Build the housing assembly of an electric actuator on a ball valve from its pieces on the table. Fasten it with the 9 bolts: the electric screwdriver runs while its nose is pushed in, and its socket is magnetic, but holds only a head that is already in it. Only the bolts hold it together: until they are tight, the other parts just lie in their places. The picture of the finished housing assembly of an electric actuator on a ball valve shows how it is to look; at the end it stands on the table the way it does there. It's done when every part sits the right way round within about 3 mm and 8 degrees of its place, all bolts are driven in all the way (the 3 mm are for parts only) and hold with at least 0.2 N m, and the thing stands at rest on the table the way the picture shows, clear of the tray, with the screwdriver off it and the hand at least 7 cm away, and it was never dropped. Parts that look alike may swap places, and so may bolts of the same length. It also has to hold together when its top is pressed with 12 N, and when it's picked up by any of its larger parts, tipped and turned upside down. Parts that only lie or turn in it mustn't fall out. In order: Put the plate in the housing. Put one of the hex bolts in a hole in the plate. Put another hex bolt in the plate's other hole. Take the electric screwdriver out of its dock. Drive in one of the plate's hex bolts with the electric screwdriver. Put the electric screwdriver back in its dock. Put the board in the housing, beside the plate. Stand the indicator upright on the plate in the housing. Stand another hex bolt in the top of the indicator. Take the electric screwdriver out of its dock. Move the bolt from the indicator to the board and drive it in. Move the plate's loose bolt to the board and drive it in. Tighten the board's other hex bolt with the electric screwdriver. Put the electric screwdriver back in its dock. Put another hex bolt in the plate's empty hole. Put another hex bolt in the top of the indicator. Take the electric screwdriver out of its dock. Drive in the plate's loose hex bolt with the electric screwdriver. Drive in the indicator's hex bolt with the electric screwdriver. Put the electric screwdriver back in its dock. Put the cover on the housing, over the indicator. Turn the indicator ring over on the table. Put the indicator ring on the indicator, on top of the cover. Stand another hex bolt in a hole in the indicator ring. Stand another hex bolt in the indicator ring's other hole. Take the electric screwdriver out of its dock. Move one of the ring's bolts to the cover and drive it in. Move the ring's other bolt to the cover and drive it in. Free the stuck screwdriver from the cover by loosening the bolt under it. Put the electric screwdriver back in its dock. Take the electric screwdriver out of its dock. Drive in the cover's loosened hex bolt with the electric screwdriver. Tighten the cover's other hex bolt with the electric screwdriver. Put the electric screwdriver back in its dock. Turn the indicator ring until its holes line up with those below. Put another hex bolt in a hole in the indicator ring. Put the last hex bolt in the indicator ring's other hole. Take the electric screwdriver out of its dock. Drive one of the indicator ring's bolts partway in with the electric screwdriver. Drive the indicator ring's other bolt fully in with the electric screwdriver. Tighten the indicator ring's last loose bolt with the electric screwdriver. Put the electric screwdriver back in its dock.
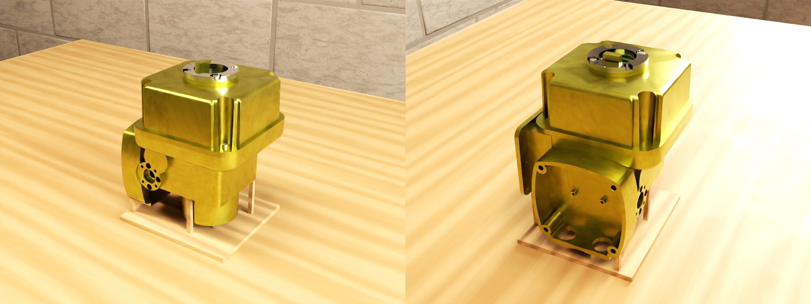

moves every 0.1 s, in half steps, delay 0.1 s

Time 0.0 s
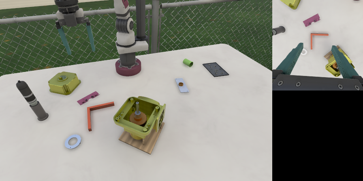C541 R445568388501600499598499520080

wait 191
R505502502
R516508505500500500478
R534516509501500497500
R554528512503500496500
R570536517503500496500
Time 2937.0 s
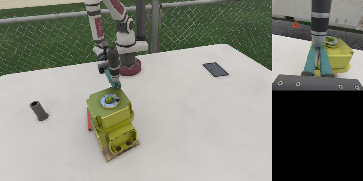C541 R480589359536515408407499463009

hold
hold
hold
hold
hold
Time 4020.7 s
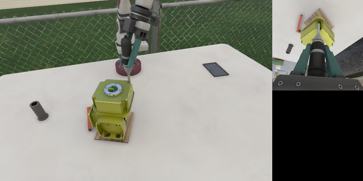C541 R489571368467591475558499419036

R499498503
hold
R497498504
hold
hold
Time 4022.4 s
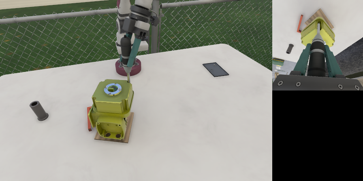C541 R488571369467591475558499419036

hold
hold
hold
hold
hold
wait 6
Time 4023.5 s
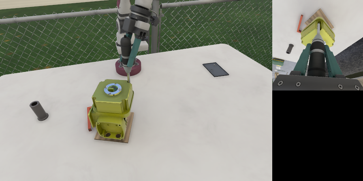C541 R488571369467591475558499419036

hold
hold
hold
hold
hold
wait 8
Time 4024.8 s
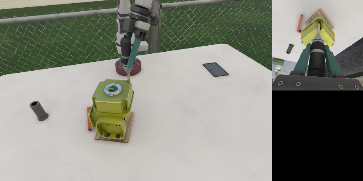C541 R488571369467591475558499419036

hold
hold
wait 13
R499498498
R499500498
R502500499
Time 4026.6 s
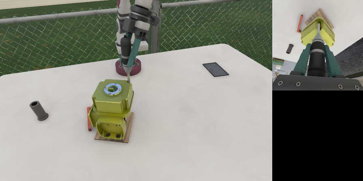C541 R488571369467591475558499419036

R502502499
R502502499
hold
R503500501
R502502499
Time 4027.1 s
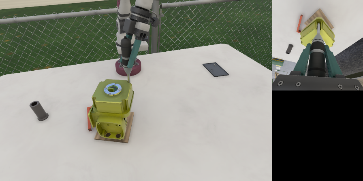C541 R488572369466591475558499419036

R500502500
R500502500
hold
hold
hold
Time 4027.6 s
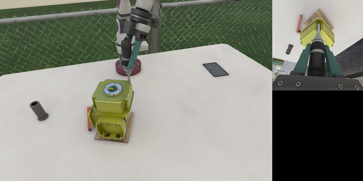C541 R489573369466591475558499419036

hold
hold
hold
hold
hold
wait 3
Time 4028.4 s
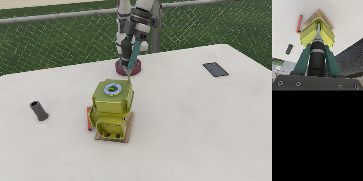C541 R489573369466591475558499419036

hold
hold
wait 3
R498498501
hold
hold
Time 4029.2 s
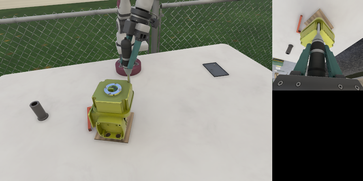C541 R488573369466591475558499419036

hold
hold
hold
hold
hold
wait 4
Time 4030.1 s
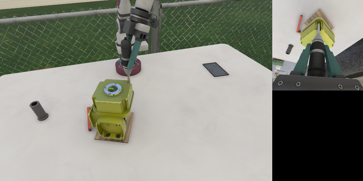C541 R488573369466591475558499419036

hold
hold
hold
R503498501
hold
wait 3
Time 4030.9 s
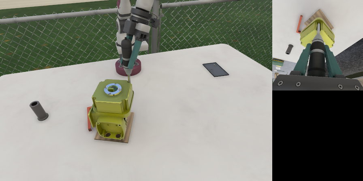C541 R489573369466591475558499419036

hold
hold
hold
hold
hold
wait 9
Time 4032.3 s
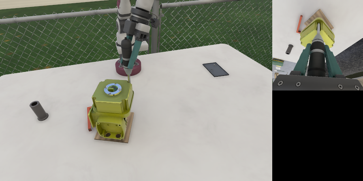C541 R489573369466591475558499419036

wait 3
R498498501
hold
R500498500
hold
hold
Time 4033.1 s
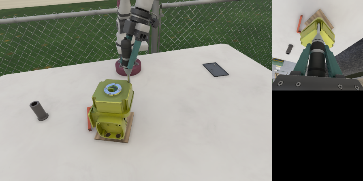C541 R489573369466591475558499419036

hold
hold
hold
hold
hold
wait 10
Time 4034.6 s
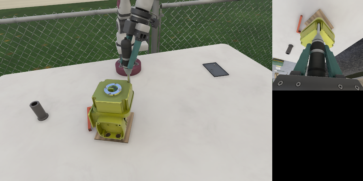C541 R489573369466591475558499419036

R500500500
R500502500
R500502500
R500502500
hold
R500502500
hold
R500504500
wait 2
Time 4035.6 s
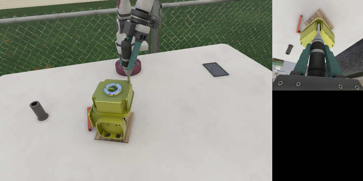C541 R489573369466591475558499419036

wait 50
R500500500
R500498500
R500496500
hold
hold
hold
hold
hold
hold
R500500500
R500502500
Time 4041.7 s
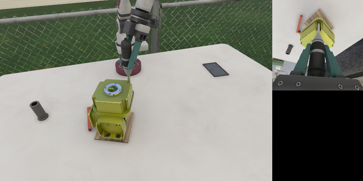C541 R488573369466591475558499419036

hold
R501502502
hold
hold
R500502500
